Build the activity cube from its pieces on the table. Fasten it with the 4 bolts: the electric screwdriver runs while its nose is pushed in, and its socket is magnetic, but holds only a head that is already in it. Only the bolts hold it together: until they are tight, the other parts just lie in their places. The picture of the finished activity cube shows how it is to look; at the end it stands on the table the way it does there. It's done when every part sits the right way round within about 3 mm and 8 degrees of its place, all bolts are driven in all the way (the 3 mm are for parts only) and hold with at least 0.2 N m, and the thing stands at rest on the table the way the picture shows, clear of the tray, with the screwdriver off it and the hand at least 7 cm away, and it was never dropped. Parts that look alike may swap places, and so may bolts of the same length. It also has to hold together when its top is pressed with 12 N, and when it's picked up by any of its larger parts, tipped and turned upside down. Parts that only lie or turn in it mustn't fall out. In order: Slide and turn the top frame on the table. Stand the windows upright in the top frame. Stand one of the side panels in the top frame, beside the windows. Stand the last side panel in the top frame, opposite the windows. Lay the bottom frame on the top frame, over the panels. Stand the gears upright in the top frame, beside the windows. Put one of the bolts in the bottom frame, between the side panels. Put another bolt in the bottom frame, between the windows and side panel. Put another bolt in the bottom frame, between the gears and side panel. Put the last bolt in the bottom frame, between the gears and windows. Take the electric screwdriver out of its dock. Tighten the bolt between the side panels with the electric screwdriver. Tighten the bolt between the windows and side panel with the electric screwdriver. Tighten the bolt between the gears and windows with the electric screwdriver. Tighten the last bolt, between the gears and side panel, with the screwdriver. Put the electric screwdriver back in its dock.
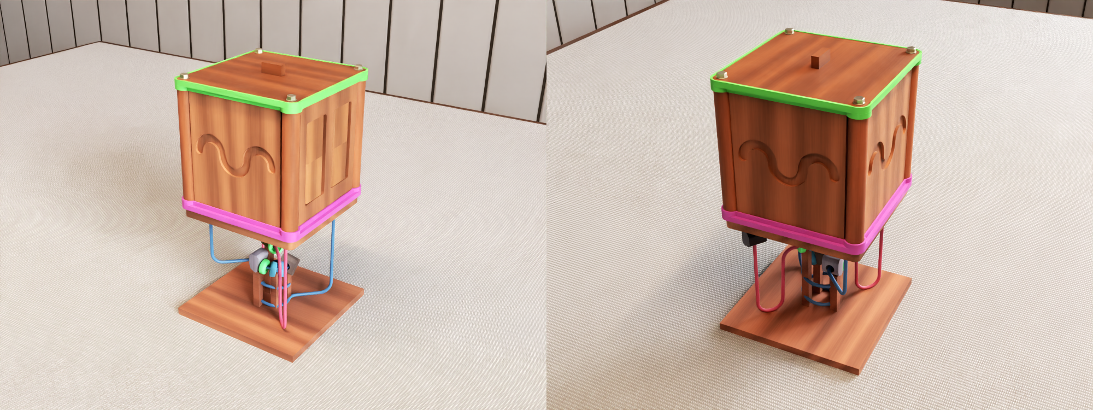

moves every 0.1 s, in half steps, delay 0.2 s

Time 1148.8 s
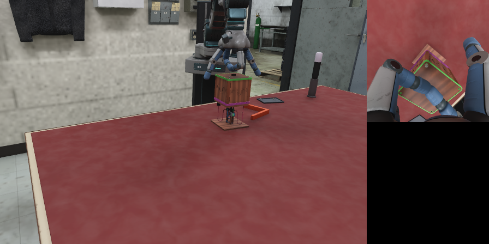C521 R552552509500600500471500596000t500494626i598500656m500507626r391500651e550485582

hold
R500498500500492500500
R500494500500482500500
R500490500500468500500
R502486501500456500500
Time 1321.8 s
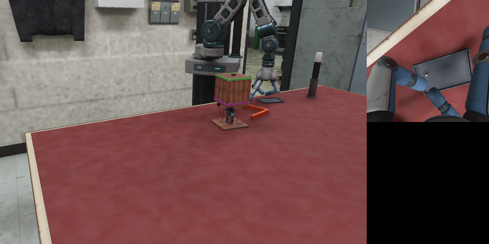C521 R613598601500600500564499423007t500487627i624500638m500513627r376500638e585468617

hold
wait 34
R500504503
R501510506
R500518510500498500500
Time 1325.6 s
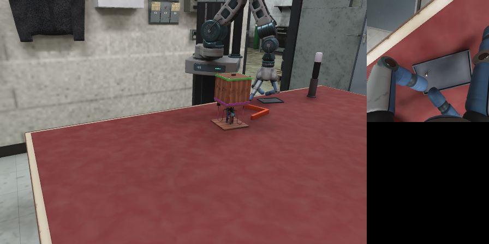C521 R613598601500600500565499424007t500487627i624500638m500513627r376500638e585468617

R499526512499494502500
R499526512499488502500
R500522507500480500500
R499518504500474500500
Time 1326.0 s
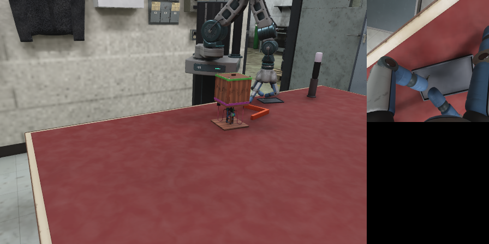C521 R613602603500600499566500425007t500487627i624500638m500513627r376500638e588470617

R499518502500472500500r499500499
R499518502500474500500r499500499
R498518503500478500500i496500504r501500501
R498516503499482502500r504500504
